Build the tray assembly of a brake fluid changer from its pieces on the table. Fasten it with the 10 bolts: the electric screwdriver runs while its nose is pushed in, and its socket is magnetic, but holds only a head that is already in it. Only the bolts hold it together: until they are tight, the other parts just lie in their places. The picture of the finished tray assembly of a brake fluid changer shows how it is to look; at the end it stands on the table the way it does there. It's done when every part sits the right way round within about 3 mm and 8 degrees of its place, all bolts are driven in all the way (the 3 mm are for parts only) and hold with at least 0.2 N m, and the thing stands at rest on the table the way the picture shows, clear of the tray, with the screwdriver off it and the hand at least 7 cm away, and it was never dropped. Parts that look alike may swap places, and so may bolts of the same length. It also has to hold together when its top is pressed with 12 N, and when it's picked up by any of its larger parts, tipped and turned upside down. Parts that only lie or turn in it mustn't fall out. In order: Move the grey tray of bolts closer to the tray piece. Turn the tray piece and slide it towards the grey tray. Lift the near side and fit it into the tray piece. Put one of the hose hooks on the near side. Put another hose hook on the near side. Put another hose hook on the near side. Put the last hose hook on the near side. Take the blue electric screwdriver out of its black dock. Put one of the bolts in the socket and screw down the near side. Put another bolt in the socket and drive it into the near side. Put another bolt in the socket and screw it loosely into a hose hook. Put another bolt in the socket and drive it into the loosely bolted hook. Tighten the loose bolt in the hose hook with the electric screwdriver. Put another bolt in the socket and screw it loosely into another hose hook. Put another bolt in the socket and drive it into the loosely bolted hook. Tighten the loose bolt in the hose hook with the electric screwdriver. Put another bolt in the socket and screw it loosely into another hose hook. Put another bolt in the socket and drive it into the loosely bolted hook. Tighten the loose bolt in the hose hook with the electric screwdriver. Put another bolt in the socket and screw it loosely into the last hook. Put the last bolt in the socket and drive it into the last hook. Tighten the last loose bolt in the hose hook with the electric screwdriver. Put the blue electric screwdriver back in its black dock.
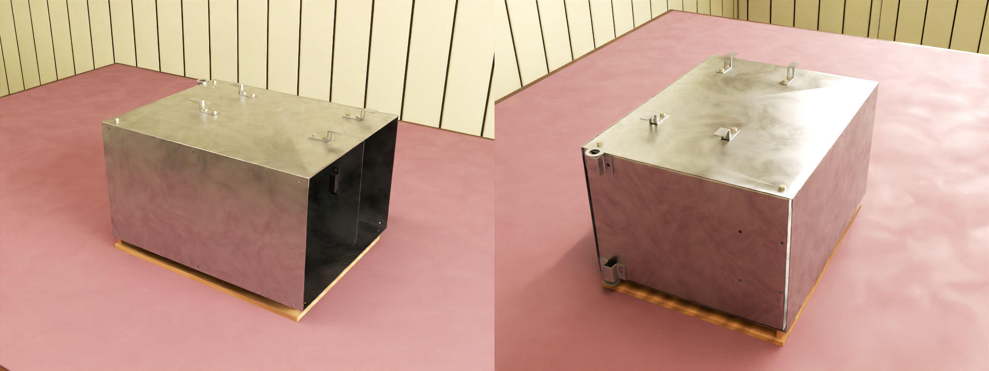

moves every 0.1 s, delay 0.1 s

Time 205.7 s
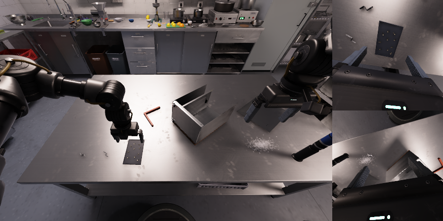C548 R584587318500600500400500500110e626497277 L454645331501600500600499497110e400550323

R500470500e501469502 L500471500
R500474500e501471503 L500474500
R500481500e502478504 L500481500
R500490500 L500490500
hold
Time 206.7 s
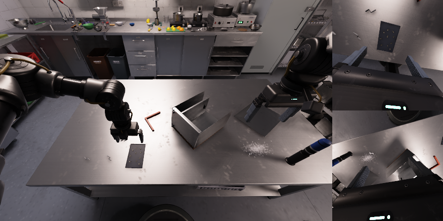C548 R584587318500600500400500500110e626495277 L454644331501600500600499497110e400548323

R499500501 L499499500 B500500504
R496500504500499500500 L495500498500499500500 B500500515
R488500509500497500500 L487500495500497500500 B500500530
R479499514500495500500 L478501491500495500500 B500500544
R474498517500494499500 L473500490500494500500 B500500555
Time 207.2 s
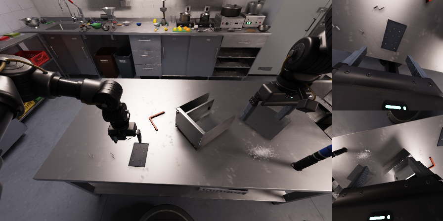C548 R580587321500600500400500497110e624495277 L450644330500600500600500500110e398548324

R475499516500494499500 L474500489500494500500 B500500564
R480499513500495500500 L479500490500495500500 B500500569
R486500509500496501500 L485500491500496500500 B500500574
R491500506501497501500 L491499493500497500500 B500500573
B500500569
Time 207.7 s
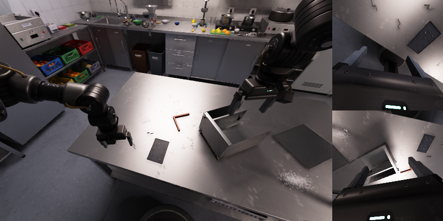C548 R571587327500600499401500488110e616493284 L441644325500600500600500509110e391549321

R501499499500500500500 L502499501 B500500562
R508499495500502500500 L508500504500502500500 B500500554
R514500491500503500500 L514500507500504500500 B500500541
R520501487500505500500 L520499508500505500500 B500500527
R524501483500506500500 L524499510501506501500 B500500513
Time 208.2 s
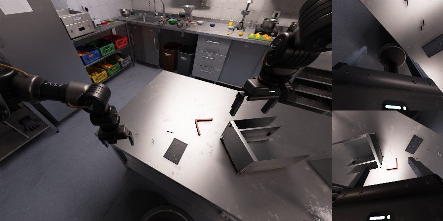C548 R575587325500600500400500492110e618493284 L445644327501600499600499505110e391549319

R525500482500506500500 L526499511500506501500
R522500484500506500500 L523499510500505500500e523497510
R514500489500504500500e515506488 L515499506500504500500
R506499494500502500500 L507500503
hold
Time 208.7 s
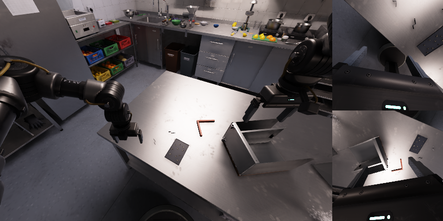C548 R583587318500600500400500500110e625496277 L453644331500600499600500497110e400549324

L500499501
hold
hold
hold
hold
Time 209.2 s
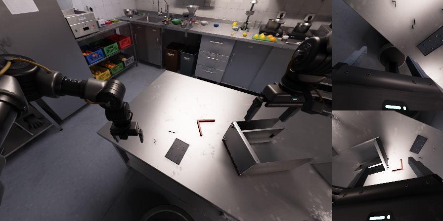C548 R583587318500600500400500500110e626495277 L454644331500600500600500497110e400549323

hold
hold
hold
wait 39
R501499500
R504498501501500501500
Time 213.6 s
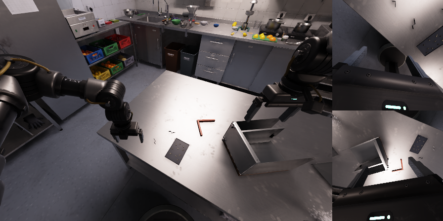C548 R584587318500600500400500500110e626495277 L454644331500600500600500497110e400549323

R508497503501501501500
R513495505502501502500e507500489
R517494506503502503500
R520492506503502504500e513502480
R524492506504502504500
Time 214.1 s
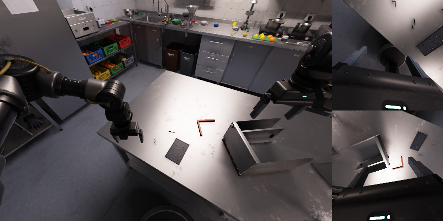C548 R589585320496600503400496502110e629496272 L454644331500600500600500497110e400549323

R529491507505502505500e516505475
R532492507505502506500
R535493506506501506500e518510471
R538495504507501507500e519514469
R541496503508501508500
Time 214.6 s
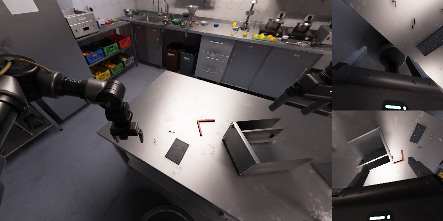C548 R607580324485598513401484503110e640501256 L454644331500600500600500497110e400549323

R542500502508500508500e522524469
R543505501509499509500e521527470
R542510501510498509500
R540515501510497510500e520539475
R537522502511496509500
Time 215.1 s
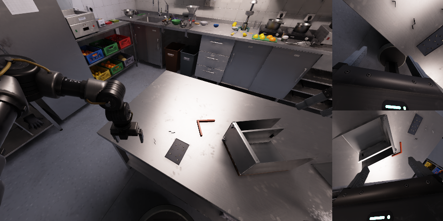C548 R626583325470592527405469498110e649514244 L454644331500600500600500497110e400549324

R532528503512494509500
R526533505512492509500
R519538508512491508500e511547498
R512542513513490506500e509549505
R503545518514488505500e506551512
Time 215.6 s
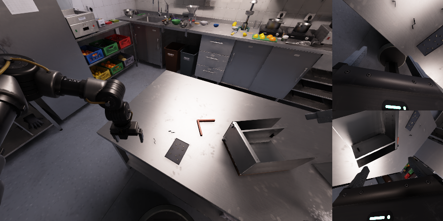C548 R640601328450577540413456476110e658542238 L454644331500600500600500497110e400549324

R496546523514486504500
R489546526514485503500e498546528
R482541530515483500500e495538533
R476537534516482498500e492532539
R472533537516481496500e488527544
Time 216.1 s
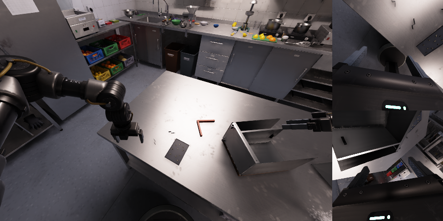C548 R635621340437565542425462446110e657561249 L454645331500600500600500497110e400549324

R470527539516480494500e485518548
R470521541517479491500
R472513541517479489500e481503550
R474507540517478487500
R480502537516478484500e478487546
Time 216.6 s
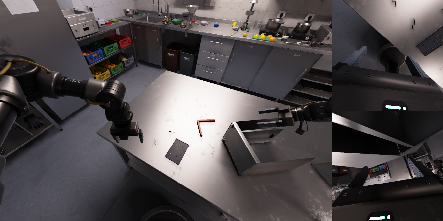C548 R619632362430563535452495412110e647569278 L454644331500600500600500497110e400549323

R488502528512480482500
R499503517508482480500
R510506506503485479500
R520507498499487478500
R528504493497489478500e486475519
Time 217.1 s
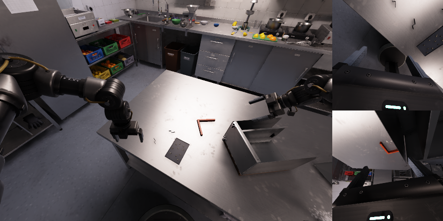C548 R620633370445581523484517403110e638558295 L454643331500600500600500497110e400548323

R532500490496491479500
R536498488495492480500
R538496487494494480500
R537492487494495482500
R536490487494496483500
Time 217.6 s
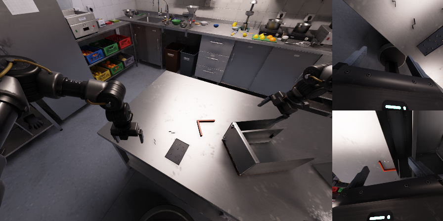C548 R638633365474596510502511401110e632550301 L454645331500600500600500497110e400549323

R533489487494497485500e493484505
R530487489495498487500
R526487490496498489500
R521487492497498491500
R517490493497499492500
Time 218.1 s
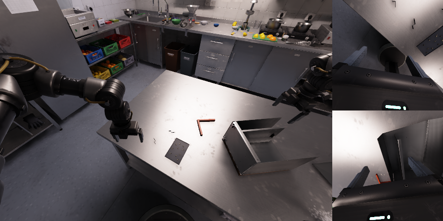C548 R652625360493600503508503400110e630543302 L454643331500600500600500497110e400548323

R513493494497500494500
R508495497
hold
R500499500500499499500
hold
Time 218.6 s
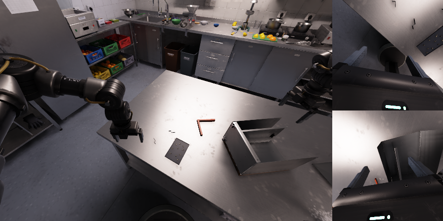C548 R656622358500600500509500400110e629541303 L454643331500600500600500497110e400548323

R500500499500500500500
hold
hold
hold
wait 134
R500502500 L498498502500500500460
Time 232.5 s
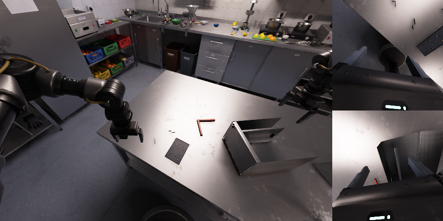C548 R656623358500600500509500400110e629541303 L454643331500600500600500497110e400548323

R500507500 L495494506500500500460
R500514499 L490488512500500500460
R500523499 L483481519
R500530498 L478475525500499500460
R500535498 L476473529500499500460e486478491
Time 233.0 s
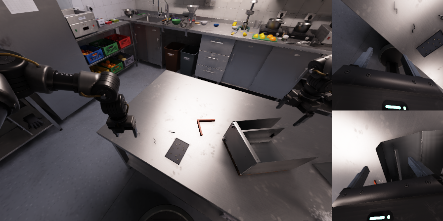C548 R656631357500600500509500400110e629546303 L448636338500600500600500498066e395543321

R500535499 L475472530500499500460e492470492
R501533499e497526504 L475472530500499500460
R501530499 L475472530500499500463
R501526499 L475473530
R500519501 L476472530
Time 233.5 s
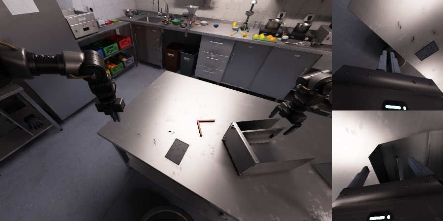C548 R657649357500600500509500400110e628559305 L435624354500600499600500499000e391533317

R499513500 L476472529500499500500
R500508500500500500460 L479476525
R500504500500500500460 L484482518
R500501500500500500460 L491489511
R500499500500500500460
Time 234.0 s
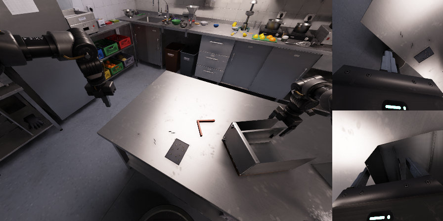C548 R656653357500600500509500400083e627562306 L426613365501600499600499500000e393527316

R500499500500500500467 L499499501
hold
hold
hold
hold
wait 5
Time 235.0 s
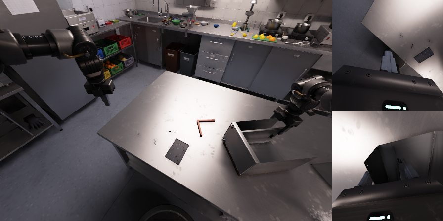C548 R657653357500600500510500400070e627562306 L426613365500600499600500500000e393527317

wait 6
R498499503500499500500
R496499505500498500500
R491499510500494500500
R486499515500491500500
R479498519499487500500
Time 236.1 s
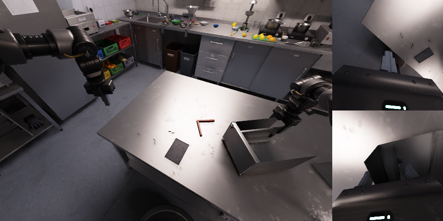C548 R654653360499600500514500401070e624562308 L426613365500600499600500500000e393527317

R476498520499485499500
R474498520500484499500
R474498518500483500500
R474498516500483500500
R473498515500482500500
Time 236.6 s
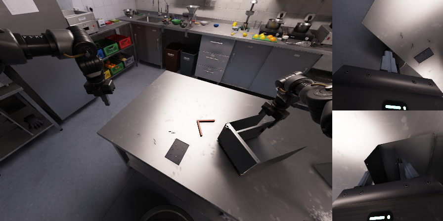C548 R643653369500600500536500407071e615563315 L426613365500600499600500500000e393527316

R472498515499482500500
R471498515499482500500
R470498513500483500500
R469498510500483500500e489498506
R468499507499483500500 Le501497498
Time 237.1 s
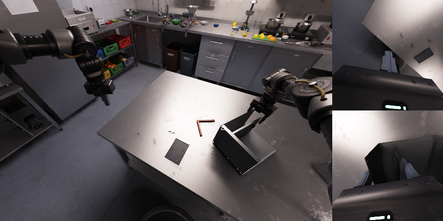C548 R632653375500600500556500417072e609562318 L426613365500600499600500500000e393527316

R469499505499483500500
R467499504499482500500e493495504
R467498502500482500500
R467498500500483500500
R468499497499483499500
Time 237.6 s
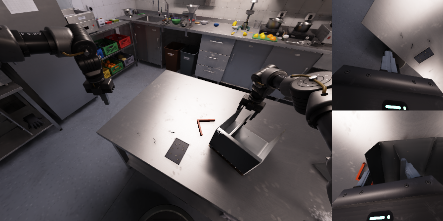C548 R618651378499600500575501434074e606559320 L426611365500600499600500500000e393525315

R470498496500483500500
R471498493499482500500
R472498491499482500500
R472498489499482500500
R472498488499481500500
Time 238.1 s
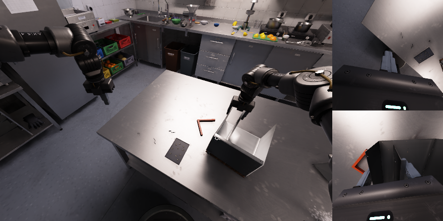C548 R603651377500600500589500455075e606555320 L426611365500600499600500500000e394525315

R473498486499481500500
R474498485499481500500
R475498483499481500500
R476498481499481500500
R477498479499481500500
